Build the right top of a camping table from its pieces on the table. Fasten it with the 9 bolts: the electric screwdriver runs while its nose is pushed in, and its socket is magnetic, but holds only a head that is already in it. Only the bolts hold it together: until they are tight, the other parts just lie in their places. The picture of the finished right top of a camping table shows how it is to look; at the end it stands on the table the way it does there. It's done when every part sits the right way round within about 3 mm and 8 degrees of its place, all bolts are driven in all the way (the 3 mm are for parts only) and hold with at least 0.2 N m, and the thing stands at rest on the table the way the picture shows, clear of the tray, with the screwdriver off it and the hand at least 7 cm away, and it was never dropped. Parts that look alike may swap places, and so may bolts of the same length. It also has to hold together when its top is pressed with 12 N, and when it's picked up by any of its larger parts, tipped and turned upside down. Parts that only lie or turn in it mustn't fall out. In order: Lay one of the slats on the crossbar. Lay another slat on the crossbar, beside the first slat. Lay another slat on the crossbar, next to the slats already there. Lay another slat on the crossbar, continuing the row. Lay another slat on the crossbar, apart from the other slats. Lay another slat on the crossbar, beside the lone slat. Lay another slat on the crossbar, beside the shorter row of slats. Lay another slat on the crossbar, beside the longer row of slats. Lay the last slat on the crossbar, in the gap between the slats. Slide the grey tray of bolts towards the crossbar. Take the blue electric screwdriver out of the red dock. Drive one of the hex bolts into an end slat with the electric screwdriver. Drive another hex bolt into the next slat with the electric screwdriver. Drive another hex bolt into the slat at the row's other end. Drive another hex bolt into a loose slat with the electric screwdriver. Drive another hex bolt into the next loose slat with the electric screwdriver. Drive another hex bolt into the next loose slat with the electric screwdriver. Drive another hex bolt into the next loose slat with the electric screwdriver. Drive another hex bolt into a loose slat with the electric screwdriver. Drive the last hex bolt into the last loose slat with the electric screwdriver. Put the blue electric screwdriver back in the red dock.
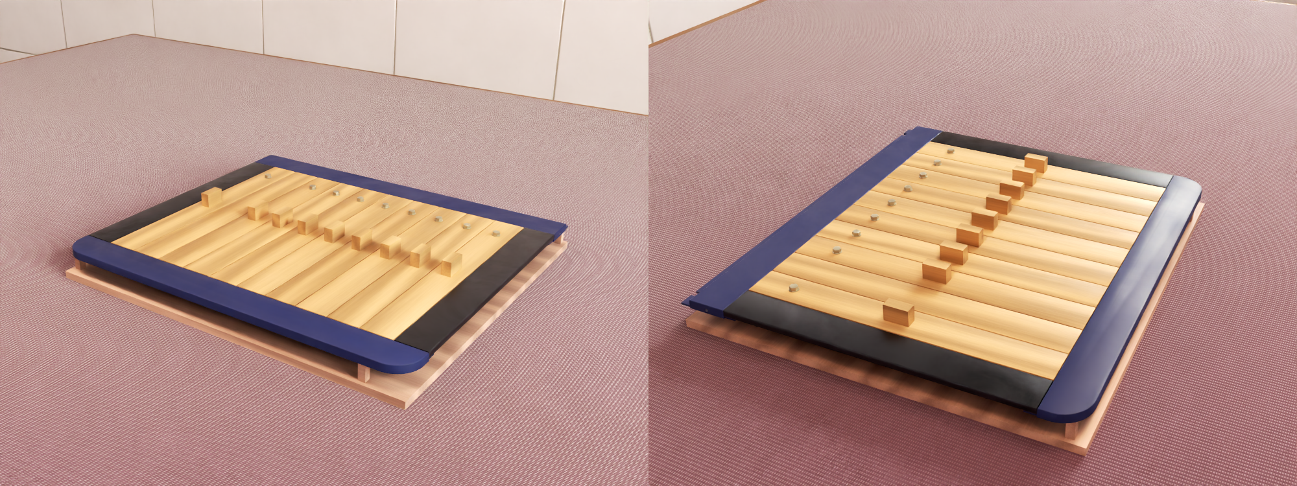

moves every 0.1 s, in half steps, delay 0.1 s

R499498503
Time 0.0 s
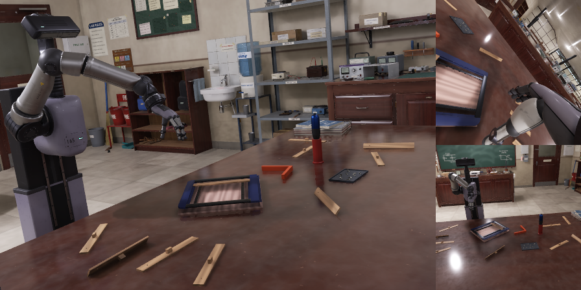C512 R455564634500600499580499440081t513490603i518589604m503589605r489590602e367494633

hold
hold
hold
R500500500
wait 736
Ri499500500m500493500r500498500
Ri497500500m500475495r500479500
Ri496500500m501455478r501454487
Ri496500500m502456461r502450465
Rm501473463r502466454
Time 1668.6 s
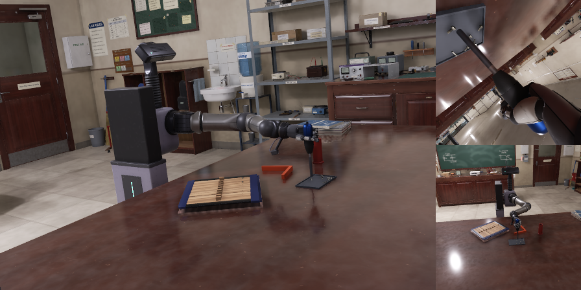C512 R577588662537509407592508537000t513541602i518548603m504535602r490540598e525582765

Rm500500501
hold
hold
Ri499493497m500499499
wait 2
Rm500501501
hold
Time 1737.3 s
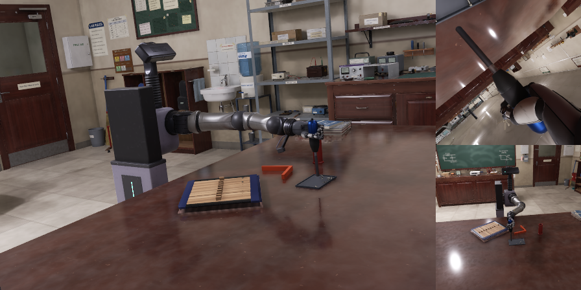C512 R576583639514506401599506515000t513541602i518548603m504535603r490545601e519577747

R491528501499504503500
R497514502
hold
hold
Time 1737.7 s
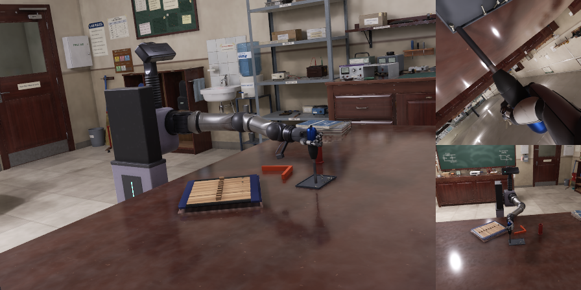C512 R574588639512505401599507512000t513541602i518548603m504535603r490545601e519578747

hold
hold
hold
hold
hold
Rt500508497
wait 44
Rm500498499
hold
Rm500499499
Rm501501500
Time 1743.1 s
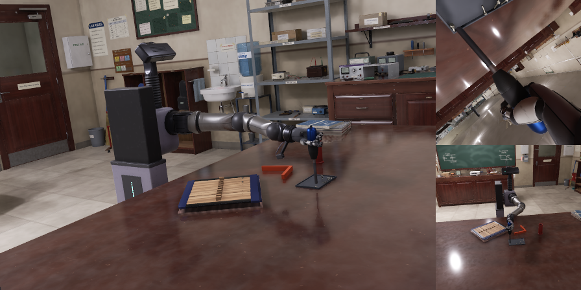C512 R574588639512505401599508512000t513541602i518548603m503535603r490545601e519578747

hold
Rm501500500
Rm500496498
hold
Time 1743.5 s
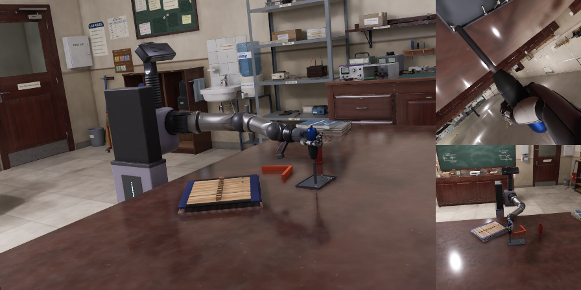C512 R574588639512505401599508512000t514541602i518548603m504536603r490545601e519578747

hold
Rt499509496i499493497m500501501
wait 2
Rt500508497m501499500
Rm501498499
Rm501497499
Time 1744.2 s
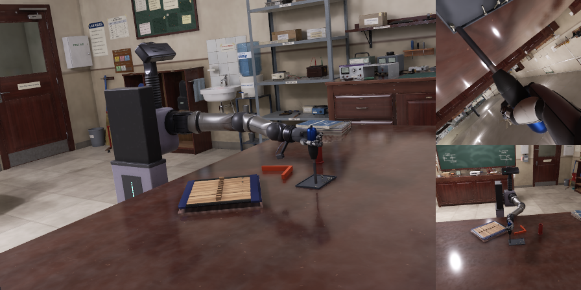C512 R574588639512505401599508512000t513541602i517548603m503536603r490545601e519578747

Rm500496497
Rt499509496m500495497
Rm500494496
Rm500495497
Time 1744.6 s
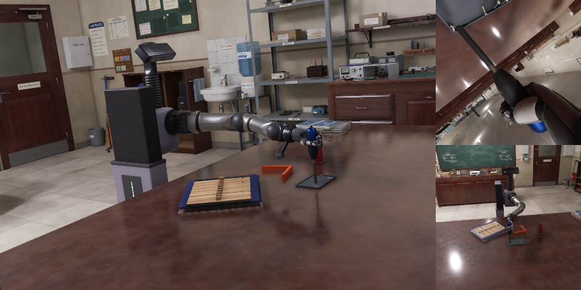C512 R574588639512505401599508512000t514540602i517548603m505535603r490545601e519578747

Rm500498499
Rm500500501
Rm500501501
hold
Rm500499499
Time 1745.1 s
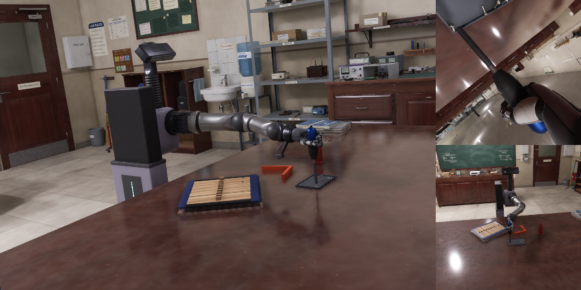C512 R574588639512505401599508512000t513541602i517548603m504535603r490545601e519578747

Rm500498499
hold
Rm500499500
Rm500500501
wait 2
Rm501499499
hold
Rm501498499
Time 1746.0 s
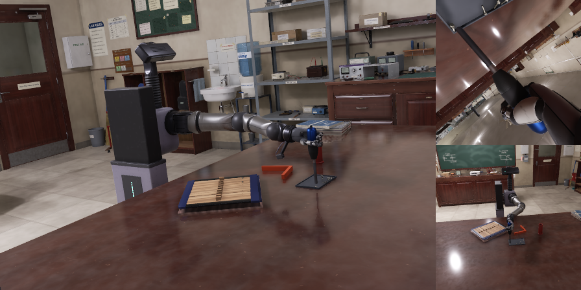C512 R574588639512505401599508512000t513541602i517548603m503536604r490545601e519578747

Rm500496498
Rm500495497
Rm500496498
Rt499509497m500499500
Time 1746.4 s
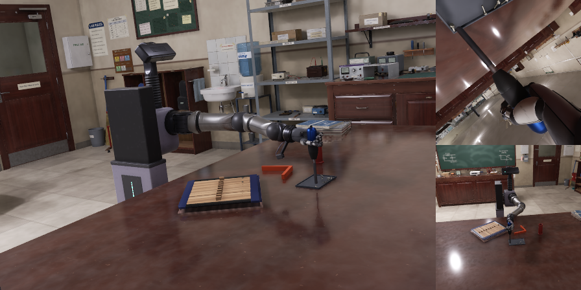C512 R574588639512505401599508512000t513541602i517548603m504535603r490545601e519578747

Rm500497498
hold
Rm500499499
Rm500501501
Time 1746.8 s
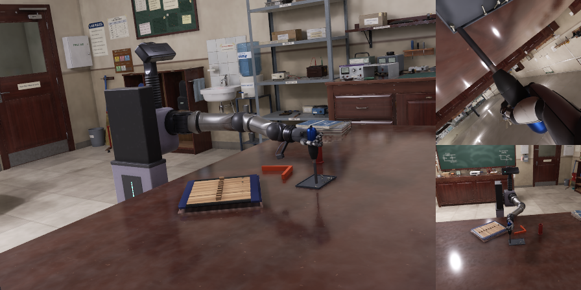C512 R574588639512505401599508512000t513540602i517548603m503535602r490545601e519578747

hold
Rt499509496
Rm501498499
hold
Rm501497498
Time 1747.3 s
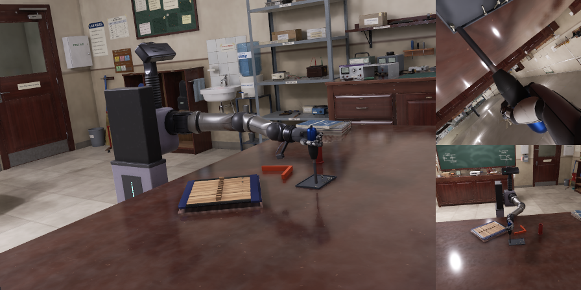C512 R574588639512505401599508512000t513541602i517548603m504536603r490545601e519578747

Rm500496497
Rm500495497
Rm500494496
Rm500495497
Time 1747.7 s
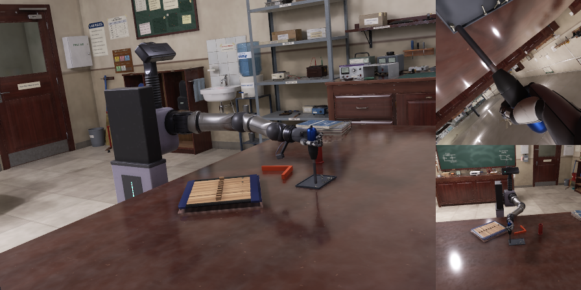C512 R574588639512505401599508512000t514540602i517548603m505536603r490545601e519578747

Rm500499500
Rm500501501
hold
Rm500499500
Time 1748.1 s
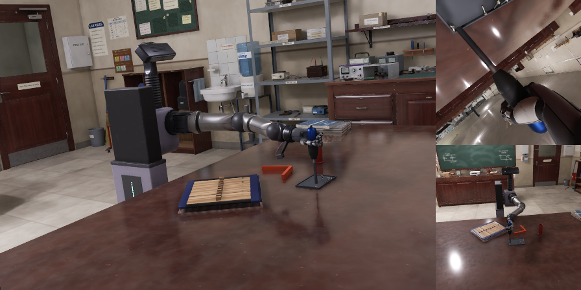C512 R574588639512505401599508512000t513541602i517548603m504536603r490545601e519578747

Rm500498499
hold
Rm501499500
Rm501500501
Rm501500500
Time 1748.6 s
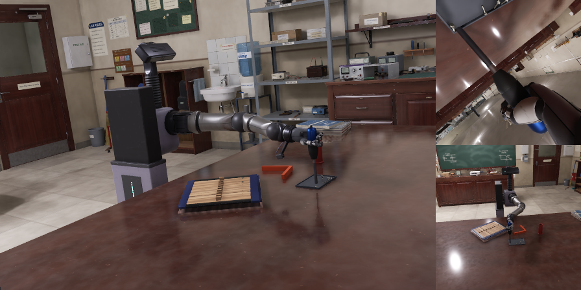C512 R574588639512505401599508512000t513541602i517548603m503536603r490545601e519578747

Rm500496498
Rm500495497
Rm500497498
Rm500499500
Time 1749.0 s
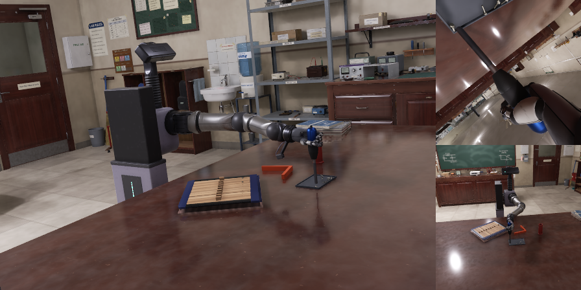C512 R574588639512505401599508512000t513541602i517548603m503535603r490545601e519578747

Rm500497498
Rm501500500
Rm501500500
hold
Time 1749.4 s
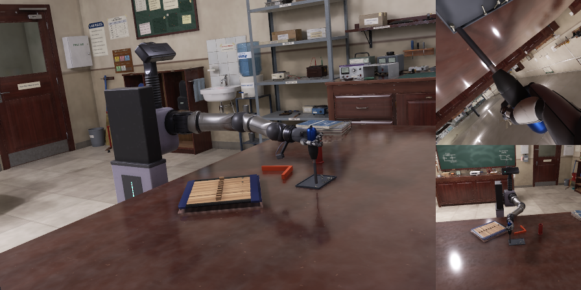C512 R574588639512505401599508512000t513541602i517548603m503535603r490545601e519578747

Ri500494498m500496498
hold
hold
Rm501500501
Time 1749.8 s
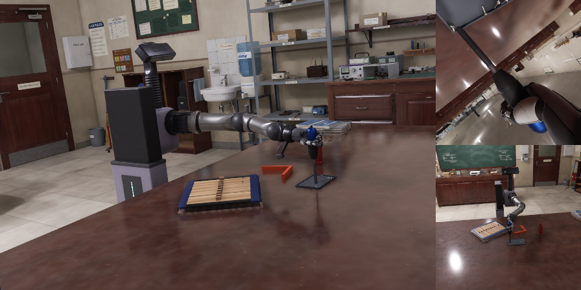C512 R574588639512505401599508512000t513541602i518548603m503535603r490545601e519578747

hold
Rm501499500
Rm500496497
Rm500495496
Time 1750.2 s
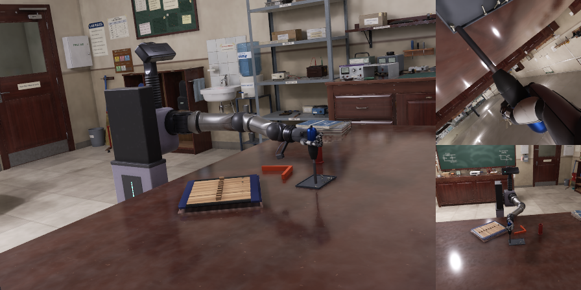C512 R574588639512505401599508512000t513541602i518548603m504536604r490545601e519578747

Rm500496497
Rm500499500
Rm500496498
Rt497509496m500495497
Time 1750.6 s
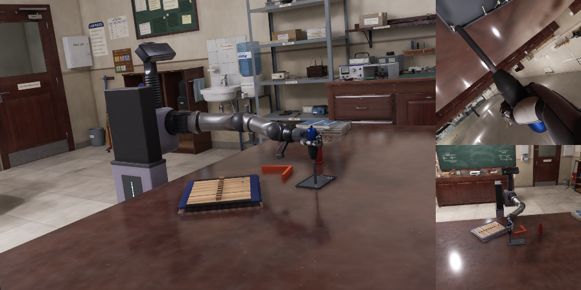C512 R574588639512505401599508512000t514541602i518548603m505535603r490545601e519578747

Rm500498499
Rm500499500
Rm500501501
hold
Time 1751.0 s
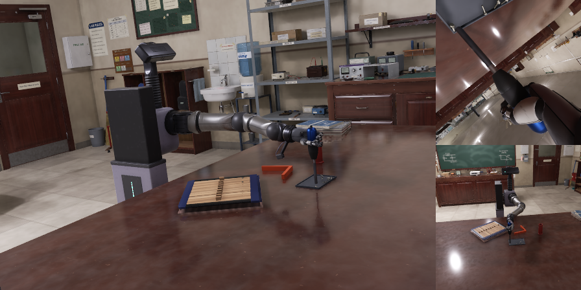C512 R574588639512505401599508512000t513541602i518548603m504535603r490545601e519578747

hold
Rm500498499
hold
Rt499508497
Rm500501501
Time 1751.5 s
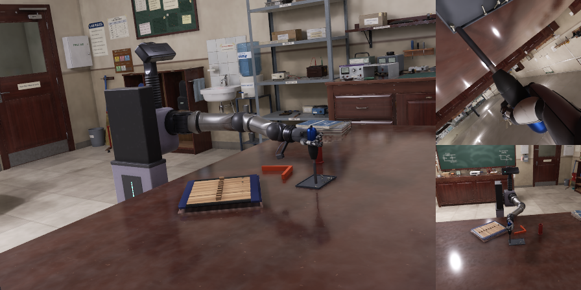C512 R574588639512505401599508512000t513541602i518548603m503535603r490545601e519578747

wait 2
Rm501499500
hold
Rm501498499
Rm500496498
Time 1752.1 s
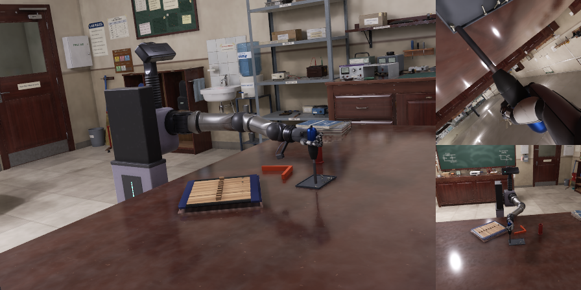C512 R574588639512505401599508512000t513541602i518548603m504536603r490545601e519578747

Rm500495497
Rt498509496m500496498
Rm500499500
Rm500498499
